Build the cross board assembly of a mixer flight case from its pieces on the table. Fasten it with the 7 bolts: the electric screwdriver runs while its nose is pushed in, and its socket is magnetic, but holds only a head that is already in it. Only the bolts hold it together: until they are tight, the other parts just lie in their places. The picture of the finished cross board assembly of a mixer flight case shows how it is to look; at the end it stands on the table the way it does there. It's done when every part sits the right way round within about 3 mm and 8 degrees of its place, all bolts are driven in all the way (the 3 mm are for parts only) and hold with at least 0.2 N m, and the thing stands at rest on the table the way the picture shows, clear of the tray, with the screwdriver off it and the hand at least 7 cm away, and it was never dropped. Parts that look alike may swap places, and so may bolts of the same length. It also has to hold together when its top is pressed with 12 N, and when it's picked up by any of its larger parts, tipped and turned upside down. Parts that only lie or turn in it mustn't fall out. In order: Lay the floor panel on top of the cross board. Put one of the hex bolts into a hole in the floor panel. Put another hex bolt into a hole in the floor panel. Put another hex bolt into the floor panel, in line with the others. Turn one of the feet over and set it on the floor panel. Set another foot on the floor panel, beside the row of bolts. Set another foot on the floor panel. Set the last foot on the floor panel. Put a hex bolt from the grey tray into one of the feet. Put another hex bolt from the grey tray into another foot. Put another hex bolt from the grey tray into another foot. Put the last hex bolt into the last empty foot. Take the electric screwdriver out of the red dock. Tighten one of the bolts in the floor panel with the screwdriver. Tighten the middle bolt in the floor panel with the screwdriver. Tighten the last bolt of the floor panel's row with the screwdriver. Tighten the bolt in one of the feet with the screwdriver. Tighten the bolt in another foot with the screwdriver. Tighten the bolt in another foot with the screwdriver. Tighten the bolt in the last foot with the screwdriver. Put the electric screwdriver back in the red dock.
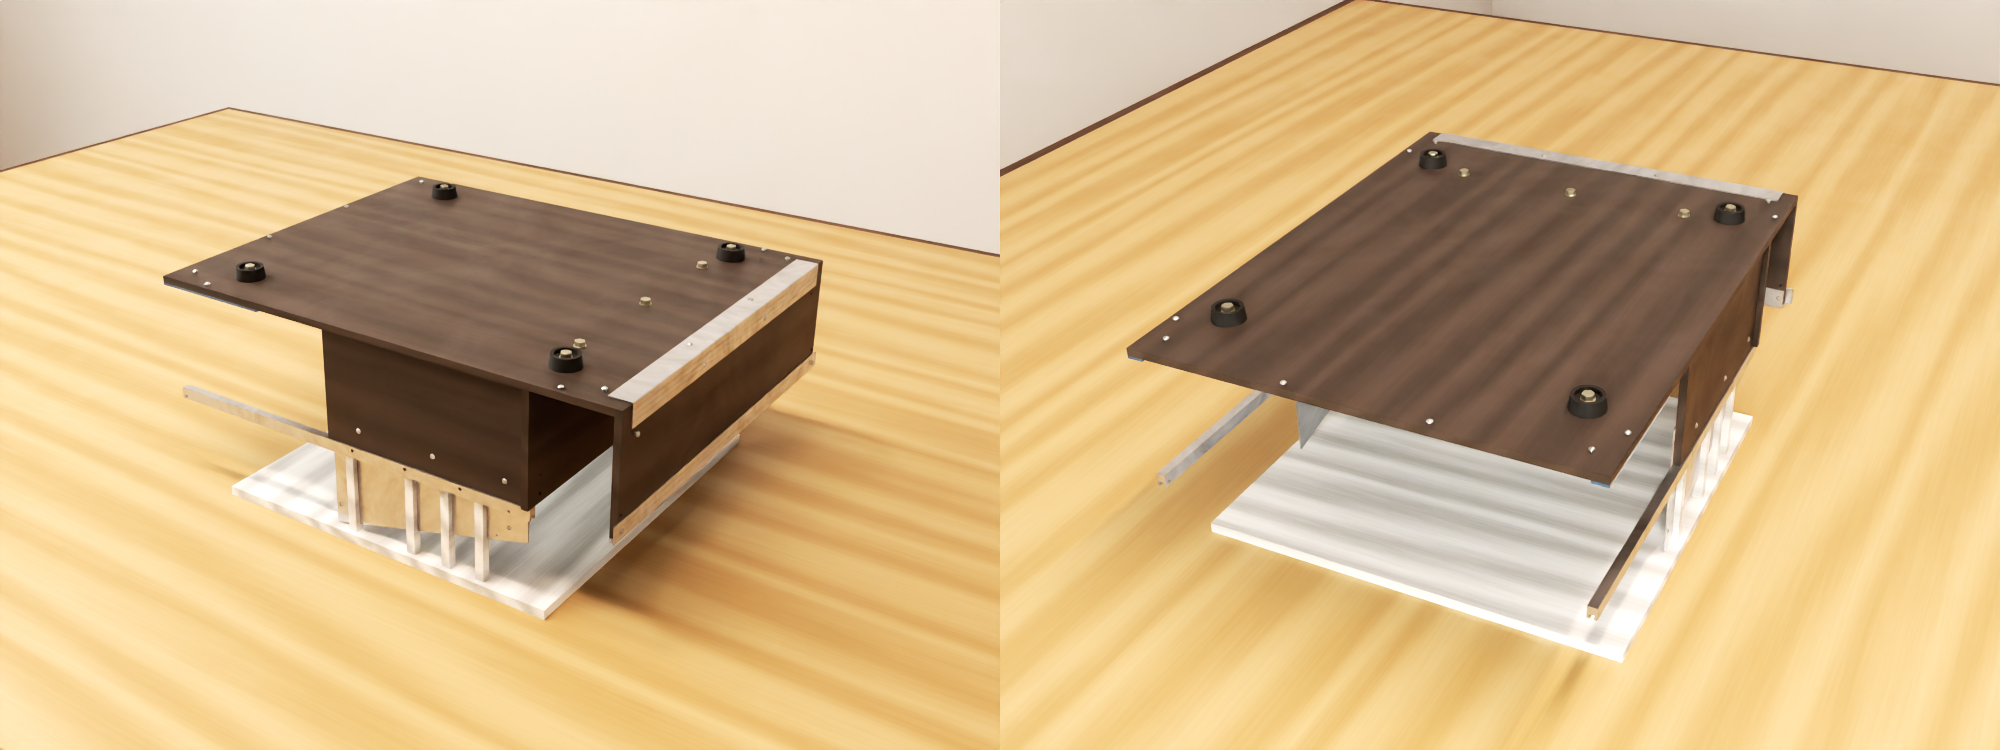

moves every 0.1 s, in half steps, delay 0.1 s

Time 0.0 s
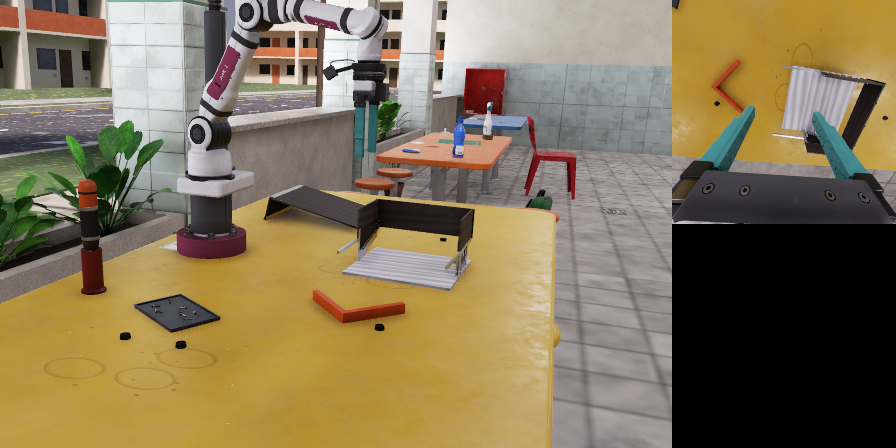C513 R516538570501600500533500595080

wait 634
R506502509
R514506521500500500460
R528510536502502501460
R540514550502502501460
R546520565500502500460
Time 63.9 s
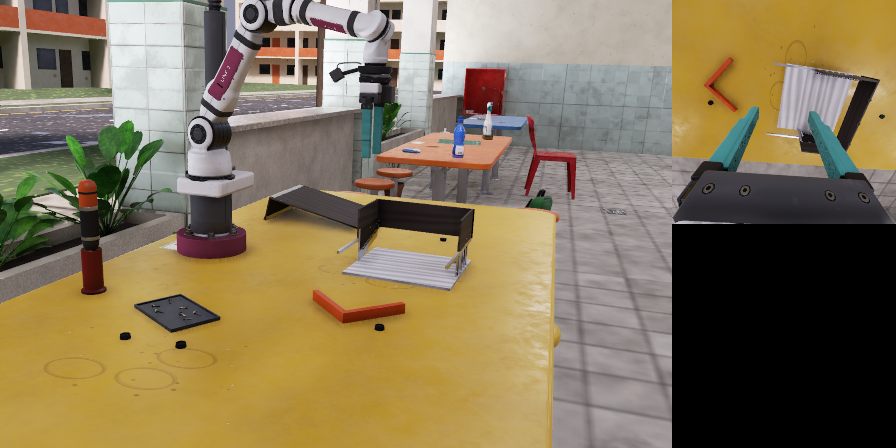C513 R522540577500600500533500594054

R552522574500502500470
R554524581502502501500
R551528582
R552532580501502498500
R552532577
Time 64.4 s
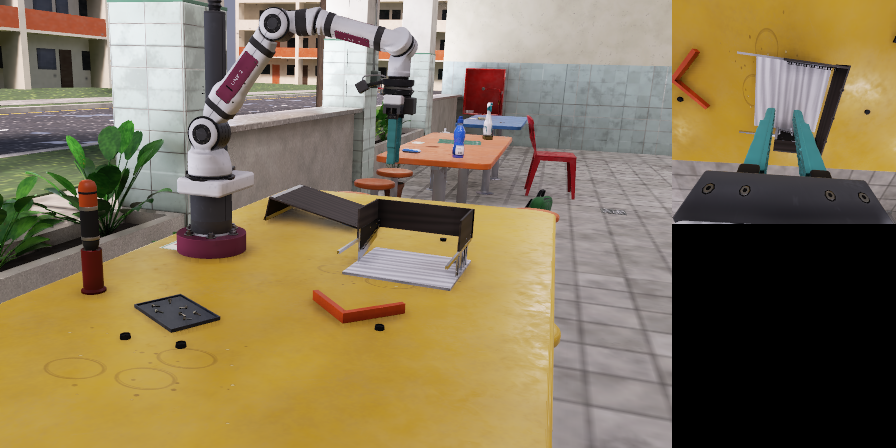C513 R534546596498600500535501594024

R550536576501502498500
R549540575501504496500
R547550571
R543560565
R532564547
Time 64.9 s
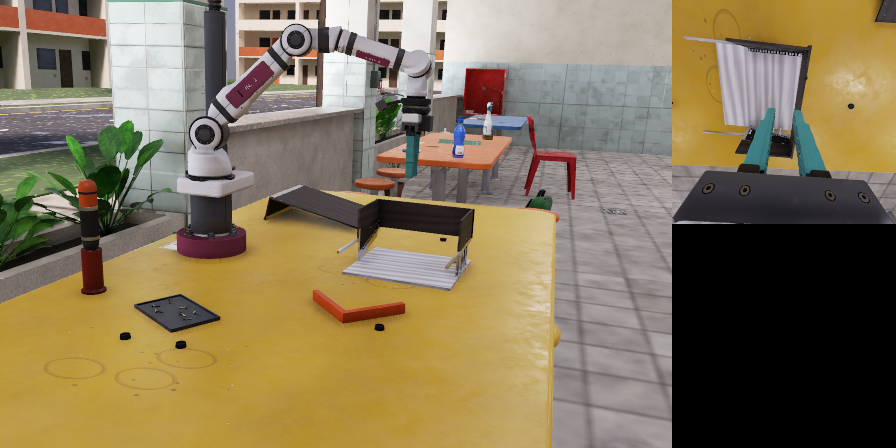C513 R547557616499600499537501593024

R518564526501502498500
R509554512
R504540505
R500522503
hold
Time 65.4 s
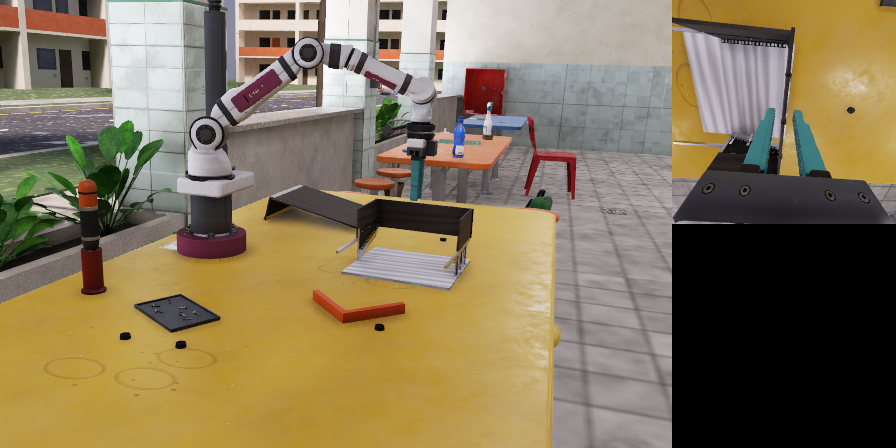C513 R550571621500600500538500592024

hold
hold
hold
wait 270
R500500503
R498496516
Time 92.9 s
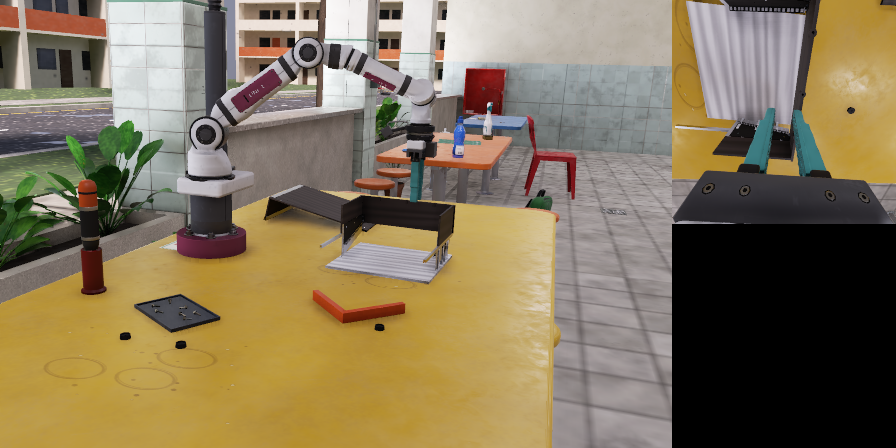C513 R550571621500600500538500592024

R492492534500498500476
R484490553
R478494571
R473500585500498500500
R470508593
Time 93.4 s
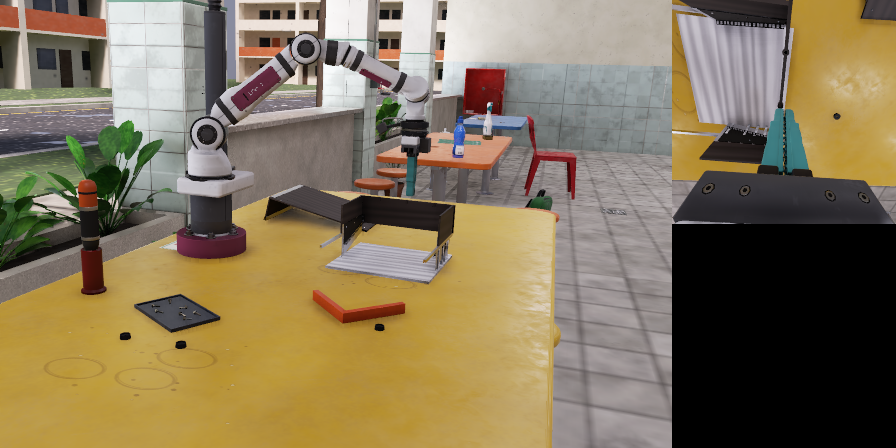C513 R547570632500600500537500593000

R470516595500498503500
R470524595500498503500
R470532593502496501500
R471536588
R470542585503498500500
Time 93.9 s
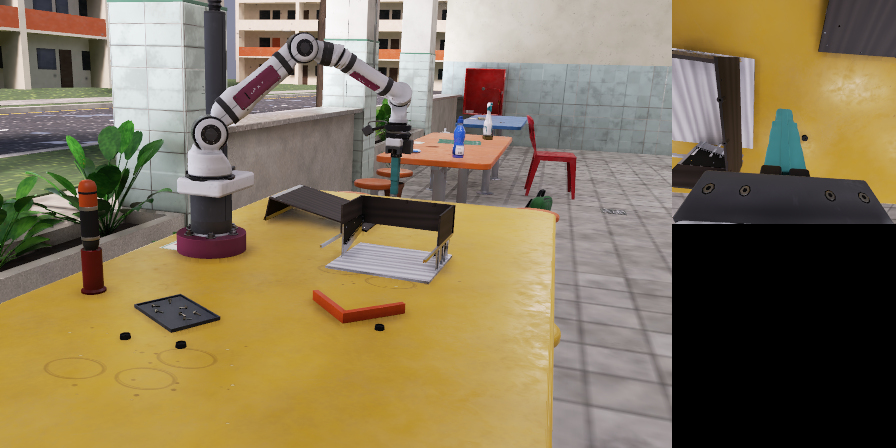C513 R539576659500600499535501594000

R471548584
R474558581501498498500
R476566572
R481570551503498500500
R489566532
